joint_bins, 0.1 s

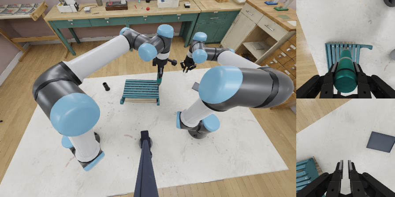R joints -15 -3 115 112 90 13, 518 -400 200, 1 0 -100, -46 -89 -1, 12. L joints 47 22 70 92 90 129, 407 -145 305, 0 0 -100, -99 14 0, 39. Camera -94 -7 847, 49 -6 -87, -11 -99 0

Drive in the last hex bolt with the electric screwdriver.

128 128 128 128 128 128 37 128 128 128 128 128 128 86
